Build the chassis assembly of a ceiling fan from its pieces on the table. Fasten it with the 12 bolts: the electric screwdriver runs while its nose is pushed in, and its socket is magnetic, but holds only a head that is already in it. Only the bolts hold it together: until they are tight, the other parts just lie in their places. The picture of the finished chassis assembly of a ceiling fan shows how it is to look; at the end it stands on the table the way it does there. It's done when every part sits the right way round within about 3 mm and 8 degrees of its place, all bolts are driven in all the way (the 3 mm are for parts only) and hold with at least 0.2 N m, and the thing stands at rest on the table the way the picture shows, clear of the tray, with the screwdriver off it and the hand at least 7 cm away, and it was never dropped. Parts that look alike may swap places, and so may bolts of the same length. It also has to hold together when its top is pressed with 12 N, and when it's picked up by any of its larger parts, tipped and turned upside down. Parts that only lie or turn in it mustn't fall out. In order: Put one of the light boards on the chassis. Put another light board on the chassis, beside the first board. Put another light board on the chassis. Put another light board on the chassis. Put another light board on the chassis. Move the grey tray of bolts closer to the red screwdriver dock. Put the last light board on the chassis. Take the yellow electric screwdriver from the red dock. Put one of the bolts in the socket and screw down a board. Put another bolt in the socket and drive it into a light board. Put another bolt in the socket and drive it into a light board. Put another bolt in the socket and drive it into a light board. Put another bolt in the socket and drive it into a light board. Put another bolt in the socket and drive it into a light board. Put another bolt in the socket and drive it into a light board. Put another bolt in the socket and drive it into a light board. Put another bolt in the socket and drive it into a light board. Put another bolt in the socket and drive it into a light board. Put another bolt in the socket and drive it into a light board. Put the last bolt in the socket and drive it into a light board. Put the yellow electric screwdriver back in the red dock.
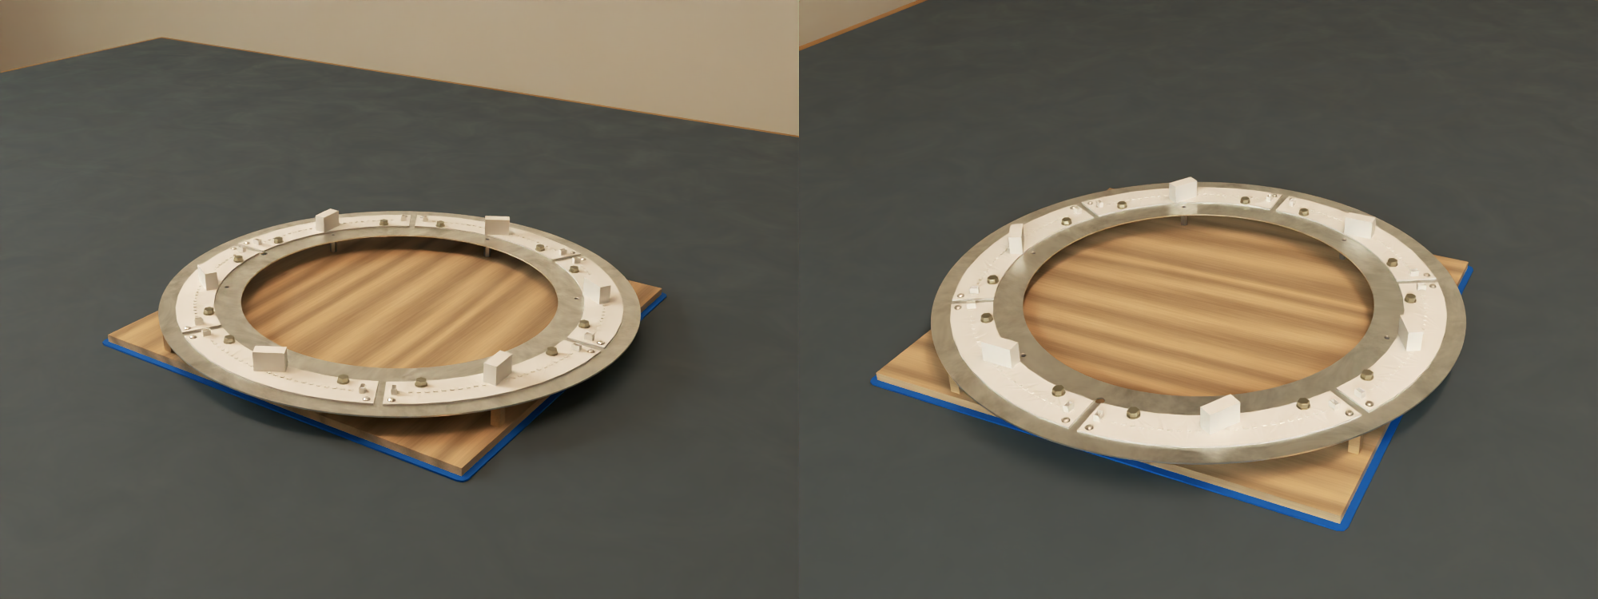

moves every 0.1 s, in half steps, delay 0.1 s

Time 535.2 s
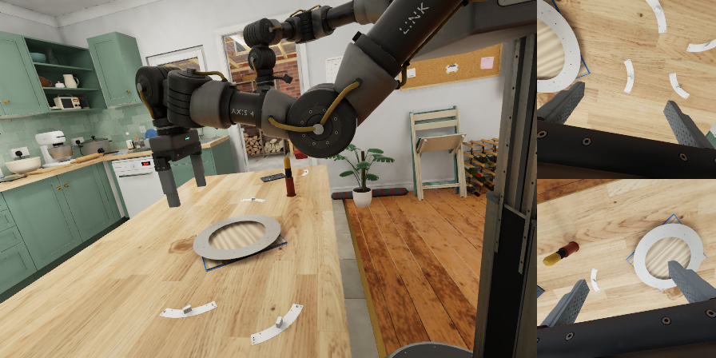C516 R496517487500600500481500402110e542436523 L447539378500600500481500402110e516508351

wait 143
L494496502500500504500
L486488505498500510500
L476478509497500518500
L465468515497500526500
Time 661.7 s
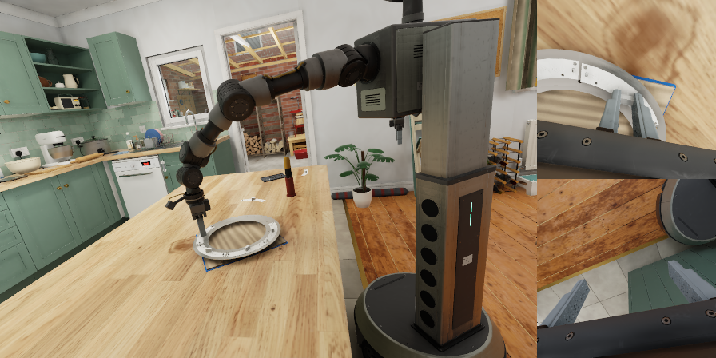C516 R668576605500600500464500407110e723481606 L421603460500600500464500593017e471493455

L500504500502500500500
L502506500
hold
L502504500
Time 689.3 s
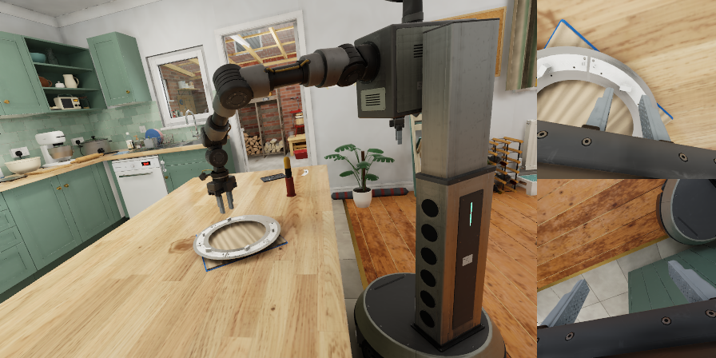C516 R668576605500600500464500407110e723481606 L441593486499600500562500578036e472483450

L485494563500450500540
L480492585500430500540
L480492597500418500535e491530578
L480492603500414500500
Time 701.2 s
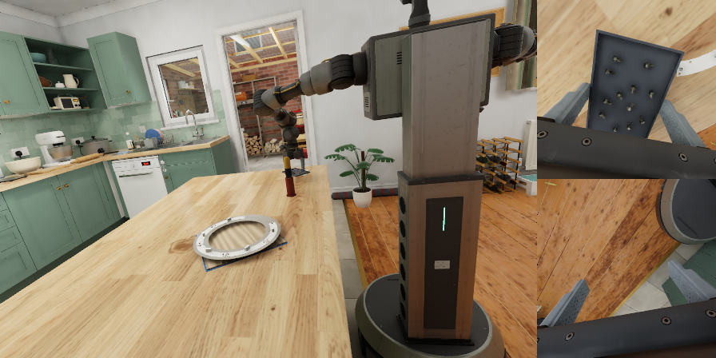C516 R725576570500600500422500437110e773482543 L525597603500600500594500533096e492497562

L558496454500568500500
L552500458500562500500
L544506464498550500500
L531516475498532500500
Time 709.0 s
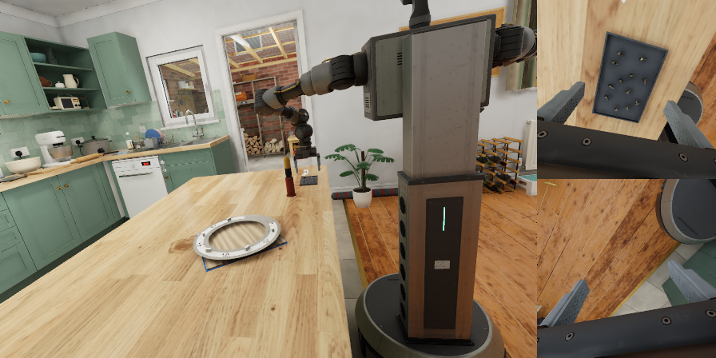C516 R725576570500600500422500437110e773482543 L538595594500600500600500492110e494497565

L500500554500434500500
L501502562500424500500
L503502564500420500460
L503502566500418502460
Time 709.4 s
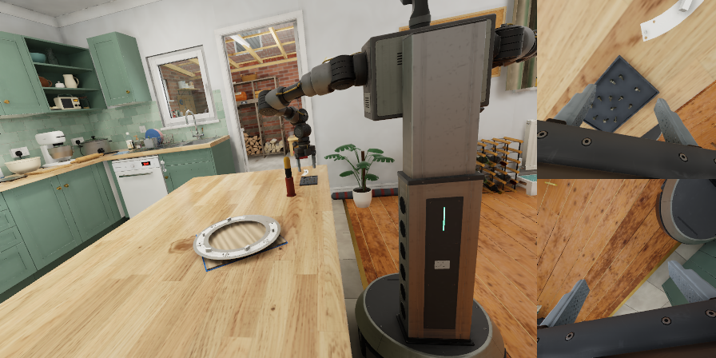C516 R725576570500600500422500437110e773482543 L538596605500600500592500538074e497498569

L503502564500416502466
L503504564502416500500e535506531
L503504564502418500500
L503504564500418500500
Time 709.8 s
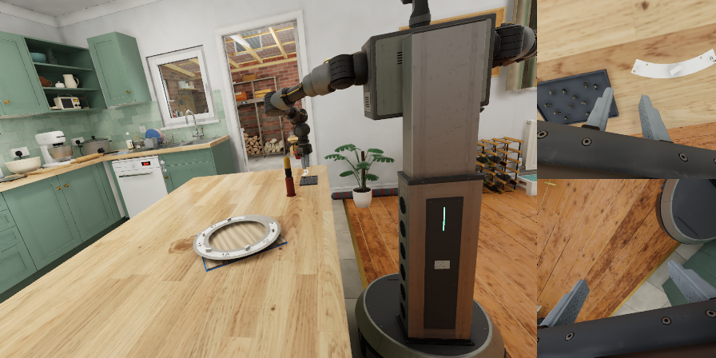C516 R725576570500600500422500437110e773482543 L539596619500600500552500585035e504500576

L504504560500418500500
L502502560502422502500
L500500552500432502500
L500500538500450500500
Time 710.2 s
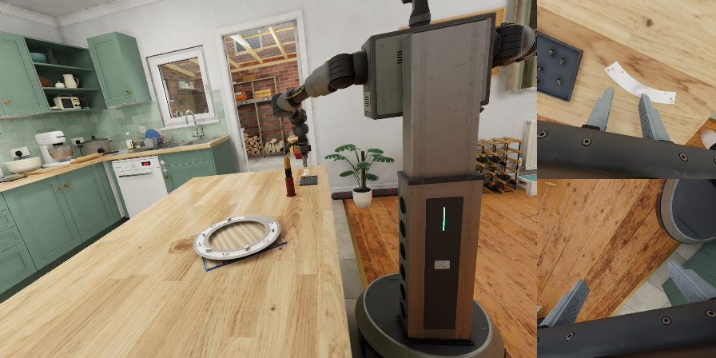C516 R725576570500600500422500437110e773482543 L539597633500600500495500600035e513503583

L501498526502468500500
hold
L500498504
L500500500500500500500
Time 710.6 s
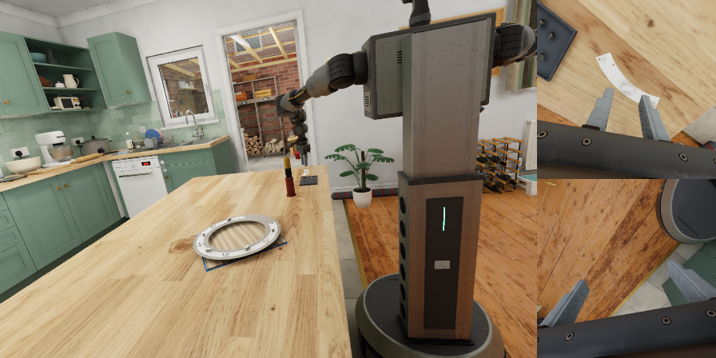C516 R725576570500600500422500437110e773482543 L539597637500600500475500597035e518504586

L500500500
hold
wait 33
L500502500
L502514502
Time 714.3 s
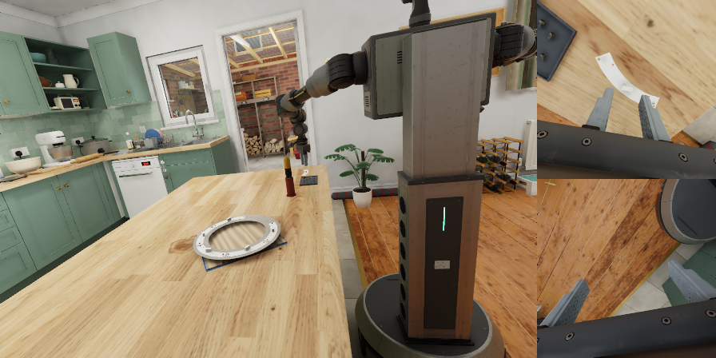C516 R725576570500600500422500437110e773482543 L539597637500600500475500597035e518504586

L502528504
L500540504
L500544502
L500534500
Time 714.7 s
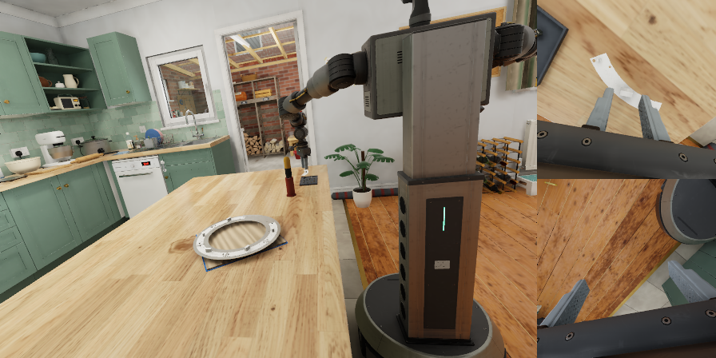C516 R725576570500600500422500437110e773482543 L540605638500600500475500597035e522509587

L498522498
L500510500
hold
hold
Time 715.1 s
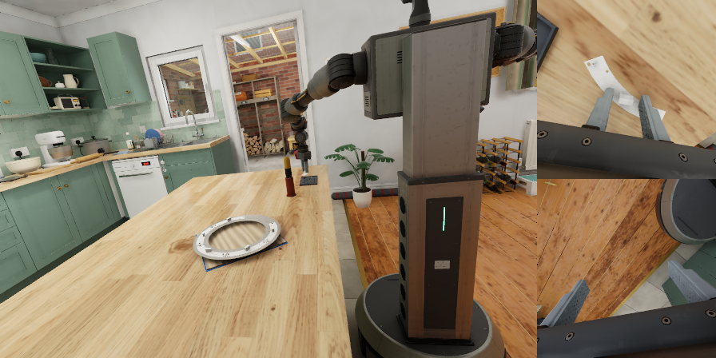C516 R725576570500600500422500437110e773482543 L540608638500600500475500597035e523510587

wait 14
L500500500500500500464
hold
hold
hold
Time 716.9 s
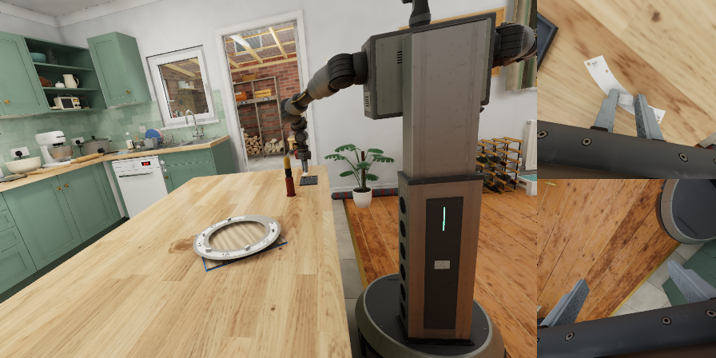C516 R725576570500600500422500437110e773482543 L540608638500600500475500597017e523510587

L500496500
L502490498
L504480498
L504464500
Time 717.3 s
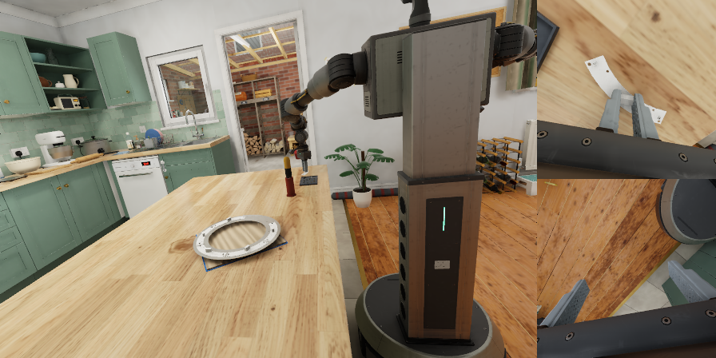C516 R725576570500600500422500437110e773482543 L540607638500600500475500597017e523510587

L502450502
L502440502
L502438502
L500448500e488464503
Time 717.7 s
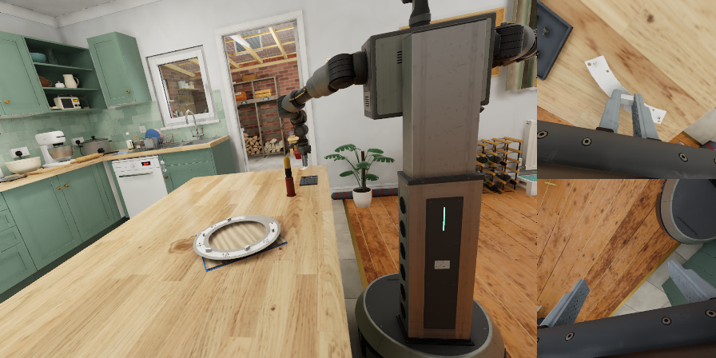C516 R725576570500600500422500437110e773482543 L540597638500600500475500597017e520505587

L500464500
L500480500
hold
hold
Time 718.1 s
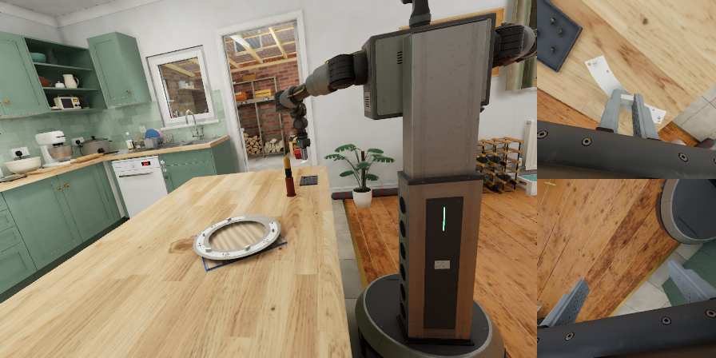C516 R725576570500600500422500437110e773482543 L540588638500600500475500597017e517499587

hold
hold
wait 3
R498500502 L498500498 B500500503
R494500506500498500500 L488500494500498500500 B500500511
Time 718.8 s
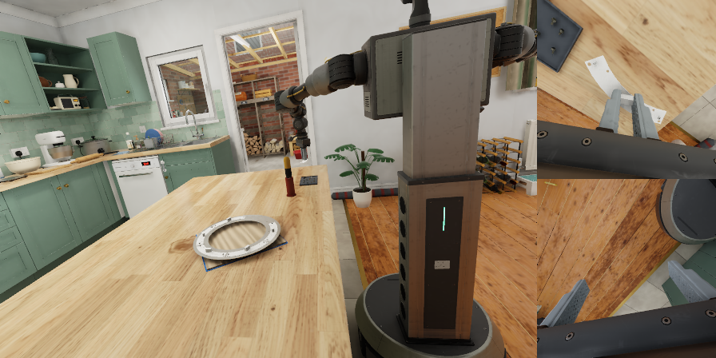C516 R725576570500600500422500437110e773482543 L540588638500600500475500597017e518499587

R485500513500496500500 L475500485500494500500 B500500521
R475498521500492500500 L461502478500492500500 B500500530
R471498525500492500500 L455502474500492500500 B500500539
R471498525500492500500 L455500470500492498500 B500500548
